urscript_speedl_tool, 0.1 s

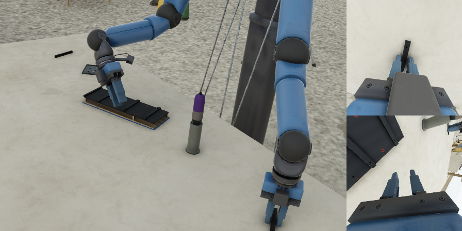R -120 644 1245, 42 72 -55, 44 -69 -57, 30. L 330 723 811, 0 100 0, -96 0 29, 19. Base. Camera 735, 5 48 88, 100 -9 0

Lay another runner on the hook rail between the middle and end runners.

speedl(in_tool([0.000, 0.000, 0.000, 0.00, 0.00, 0.00]), a=5) # right
rq_move(173) # right
speedl(in_tool([0.000, 0.000, 0.000, 0.00, 0.00, 0.00]), a=5) # left
rq_move(254) # left
set_base([0.000, 0.000, 0.00])
